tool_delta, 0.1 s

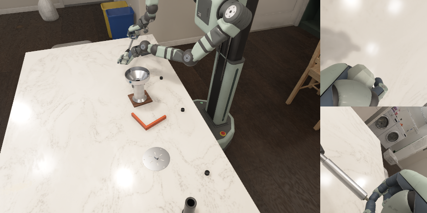R -184 702 1351, -13 99 10, -98 -14 16, 0, tips 15 34 89, 16 45 91, 5 37 53, -8 36 47. L -274 742 1175, -100 -7 -1, 7 -99 -14, 0, tips 31 -50 88, 17 -30 65, 5 -27 62, -7 -24 58. Base. Camera 1613, 0 70 71, 100 1 0

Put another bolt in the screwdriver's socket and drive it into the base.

R502498498501495503500t501509495i502490494m500500500r500499501 L501501500501500499500t498489494i501494477m501491483r500489482 B500500500
